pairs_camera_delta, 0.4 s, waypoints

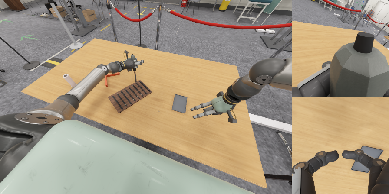R 364 95 548, 0 57 82, -100 0 0, 6, tips 0 -12 129, 23 103 129, 0 11 130, -23 103 129. L -34 -288 784, 82 -37 44, 58 44 -69, 0, tips 0 4 140, 23 33 49, 0 18 74, -23 33 49. Base. Head 20 55. Camera 636, 0 -57 -82

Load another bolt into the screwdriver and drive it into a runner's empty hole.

R: position x=+0 y=+0 z=+0 rotation rx=+0.0 ry=-0.2 rz=-0.3 thumb thumb_x=+0 thumb_y=+0 thumb_z=+0 index index_x=+0 index_y=-1 index_z=+0 middle middle_x=+0 middle_y=+0 middle_z=+0 ring ring_x=+0 ring_y=+0 ring_z=+0 | L: position x=+0 y=+0 z=+3 rotation rx=+0.1 ry=-0.1 rz=+0.1 thumb thumb_x=+0 thumb_y=-7 thumb_z=-2 index index_x=-6 index_y=-45 index_z=-28 middle middle_x=+6 middle_y=-29 middle_z=-53 ring ring_x=+6 ring_y=-47 ring_z=-29 | base forward=+0 left=+0 turn_left=+0.0
